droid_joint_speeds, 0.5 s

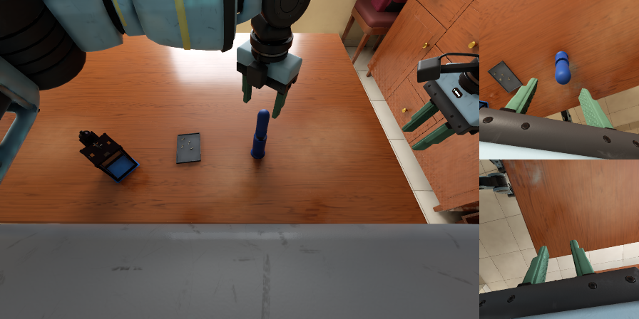R joints 145 72 -112 121 -80 90 -43, 412 -356 989, 0 1 -100, 100 0 0, 36. L joints 127 2 -96 76 101 -88 36, 509 -51 981, 0 1 -100, -61 -79 -1, 70. Torso joints 408. Base. Head 0 60. Camera 180 -1 1296, 50 0 -87, 0 -100 0

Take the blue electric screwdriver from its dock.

[0.00, 0.00, 0.00, 0.00, 0.00, 0.00, 0.00, 0.67, -0.01, -0.04, 0.01, -0.06, 0.00, -0.01, -0.02, 0.37, 0.000, 0.000, 0.000, 0.000, 0.00, 0.00]
